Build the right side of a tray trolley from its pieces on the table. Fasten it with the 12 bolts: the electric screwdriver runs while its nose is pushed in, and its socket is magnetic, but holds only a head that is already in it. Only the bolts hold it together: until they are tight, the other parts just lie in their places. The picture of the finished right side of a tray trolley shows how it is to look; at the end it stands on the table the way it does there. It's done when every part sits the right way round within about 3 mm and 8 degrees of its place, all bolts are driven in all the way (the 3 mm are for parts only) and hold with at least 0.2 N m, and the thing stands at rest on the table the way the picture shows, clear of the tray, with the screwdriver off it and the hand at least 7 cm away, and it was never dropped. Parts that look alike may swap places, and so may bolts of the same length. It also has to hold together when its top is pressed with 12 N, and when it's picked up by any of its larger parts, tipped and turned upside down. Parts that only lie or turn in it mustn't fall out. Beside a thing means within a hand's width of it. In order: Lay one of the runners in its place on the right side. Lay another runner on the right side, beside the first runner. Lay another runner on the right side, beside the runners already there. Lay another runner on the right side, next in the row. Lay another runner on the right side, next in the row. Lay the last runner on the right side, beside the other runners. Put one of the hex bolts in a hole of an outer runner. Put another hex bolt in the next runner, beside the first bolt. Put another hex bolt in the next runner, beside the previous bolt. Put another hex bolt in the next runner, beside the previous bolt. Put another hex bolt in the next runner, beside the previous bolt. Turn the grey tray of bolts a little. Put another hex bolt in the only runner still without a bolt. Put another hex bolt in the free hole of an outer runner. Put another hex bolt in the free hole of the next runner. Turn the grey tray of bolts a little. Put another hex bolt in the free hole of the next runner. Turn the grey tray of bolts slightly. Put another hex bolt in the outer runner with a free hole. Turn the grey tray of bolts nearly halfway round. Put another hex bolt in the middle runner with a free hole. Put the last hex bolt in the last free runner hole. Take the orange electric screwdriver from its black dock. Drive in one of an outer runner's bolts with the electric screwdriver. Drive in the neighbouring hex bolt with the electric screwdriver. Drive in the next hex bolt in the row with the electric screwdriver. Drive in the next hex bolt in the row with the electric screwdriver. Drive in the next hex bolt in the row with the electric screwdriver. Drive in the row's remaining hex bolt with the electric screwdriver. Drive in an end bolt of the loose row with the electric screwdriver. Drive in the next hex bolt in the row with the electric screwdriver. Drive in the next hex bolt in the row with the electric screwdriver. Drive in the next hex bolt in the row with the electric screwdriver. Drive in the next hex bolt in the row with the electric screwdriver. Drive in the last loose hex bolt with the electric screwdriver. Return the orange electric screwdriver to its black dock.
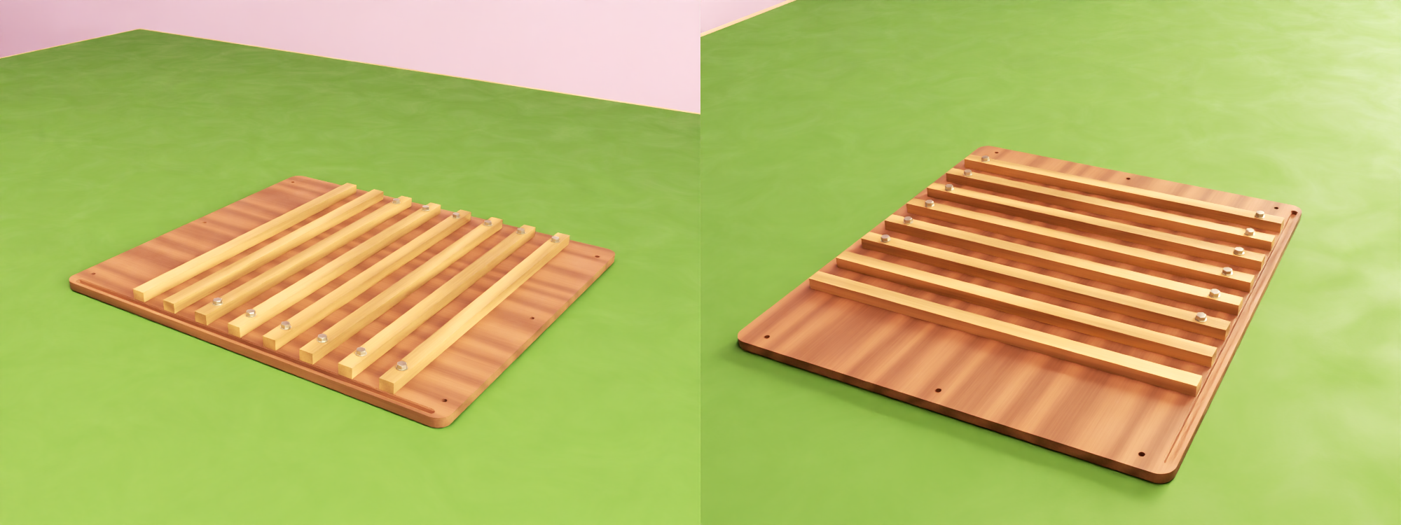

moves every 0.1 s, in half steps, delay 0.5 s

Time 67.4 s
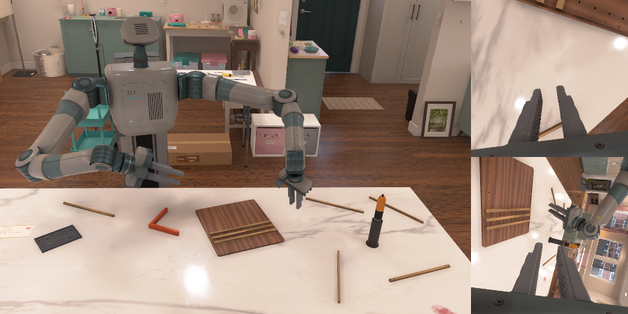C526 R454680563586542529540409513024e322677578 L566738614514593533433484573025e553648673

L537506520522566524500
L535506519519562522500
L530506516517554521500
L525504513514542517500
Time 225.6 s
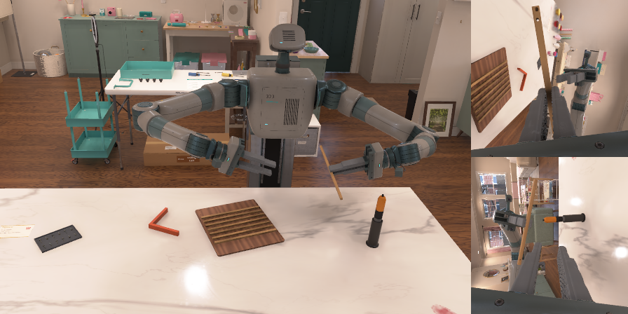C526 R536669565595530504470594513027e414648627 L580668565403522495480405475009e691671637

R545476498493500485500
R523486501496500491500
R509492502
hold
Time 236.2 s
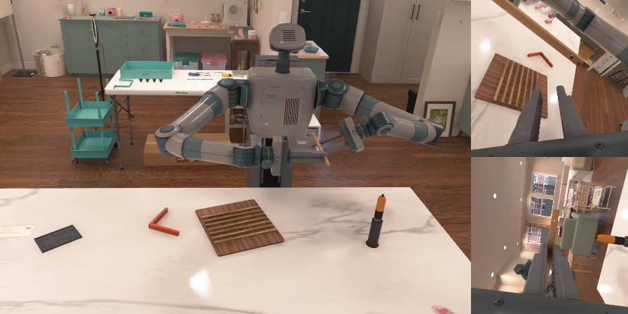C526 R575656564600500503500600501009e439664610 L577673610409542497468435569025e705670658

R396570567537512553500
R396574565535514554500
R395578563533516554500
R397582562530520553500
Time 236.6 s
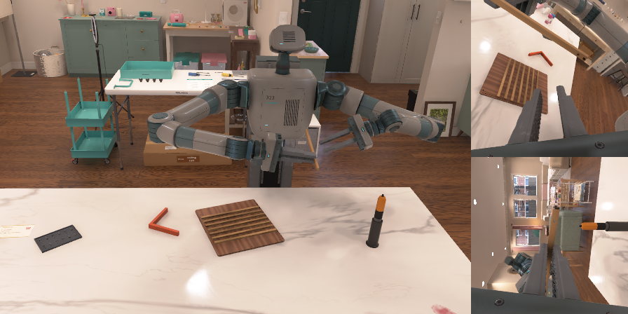C526 R567661568599516502484598513009e429651614 L583670610409542497468435569025e708669662

R399584562528522553500e493418543
R401586559526524552500e491444535
R402588555526526550500e490472527
R403590553523526548500e486494520
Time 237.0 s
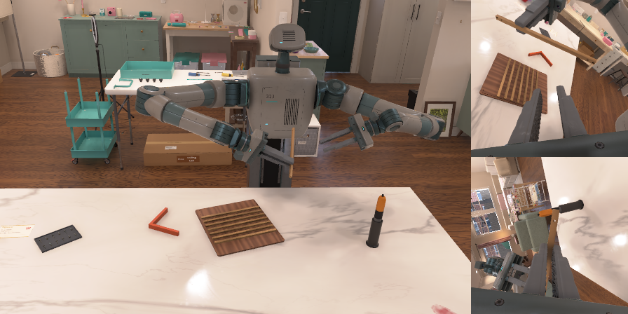C526 R549673580589545501458583536009e419629625 L584669610409542497468435569025e708667663

R403590553519526547500e485512514
R405590550516528545500e482526510
R405590550514528544500e479542505
R409592549512530544500e482558500
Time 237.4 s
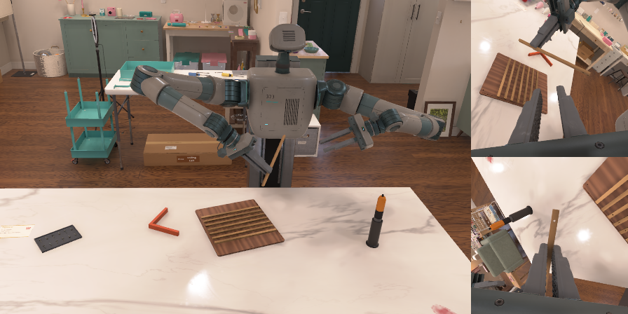C526 R530688590571570501442559557009e415614635 L584670610409542497468435569025e708667663

R413594549510530543500e484570493
R416600546507530541500e486580491
R420598545505528540500e491578488
R425594542504526536500e494578491
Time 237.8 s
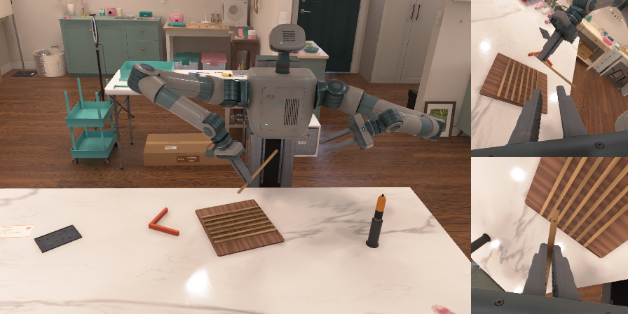C526 R513705600549587500440533573009e411615639 L584669610409542497468435569025e708667663

R433584538501524531500
R445574531501518524500e499562494
R460562523500514518500e499558494
R477550516
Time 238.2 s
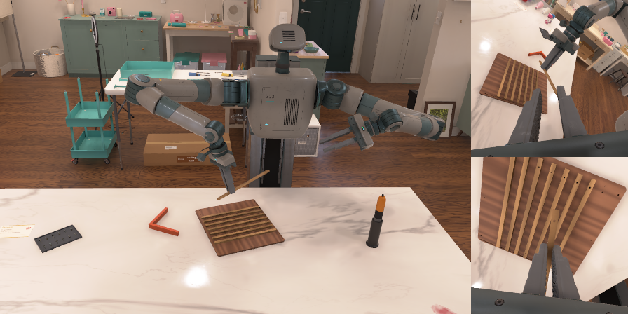C526 R496722608524597500449513585009e407627639 L584669610409542497468435569025e708667663

R490534509
R497522503500502502500
R498512502
R500506502
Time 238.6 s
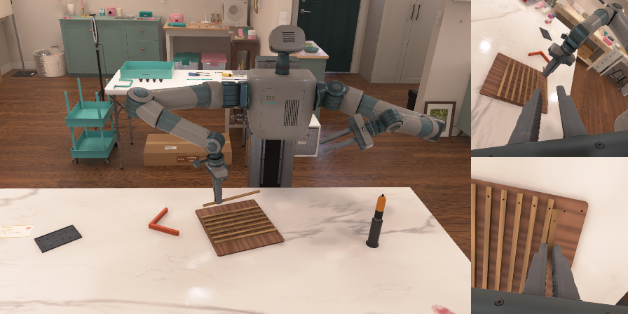C526 R484739615504600499462502592009e405640639 L584670610409542497468435569025e708668662

hold
hold
hold
hold
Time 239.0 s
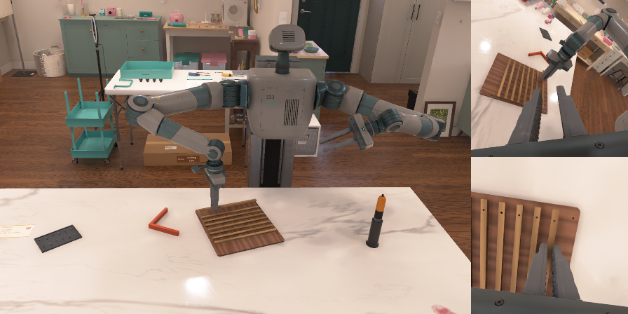C526 R481746616500600500465500594009e405647638 L583669610409542497468435569025e708668662

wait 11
R500502502
R500504502500498500500
R500508502500498498500
R500510502
R500514502
R500514502
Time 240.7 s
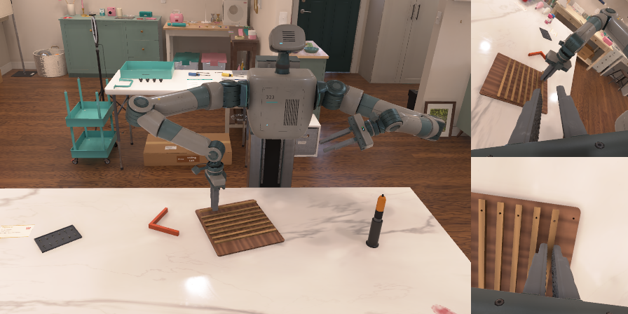C526 R481747616499600500465500594009e406647637 L584669610409542497468435569025e708668662

R500512502
R498510502
hold
hold
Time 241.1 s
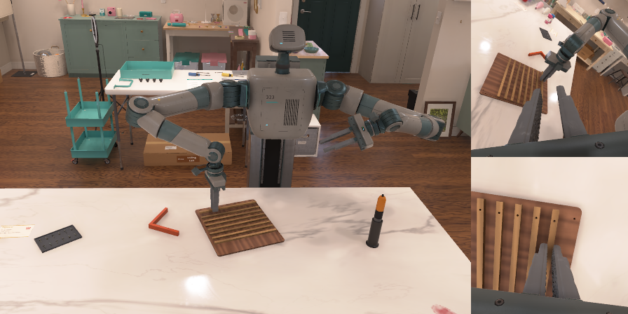C526 R481749617500600500464500593009e406648638 L584670610409542497468435569025e708668662

hold
hold
hold
hold
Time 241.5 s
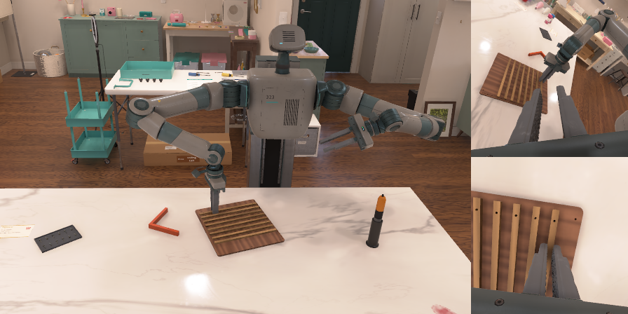C526 R481751617500600500464500593009e406649637 L584669610409542497468435569025e708668662

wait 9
R498506500500500500515
R498506500500500500509
hold
hold
R498500502
R498498502
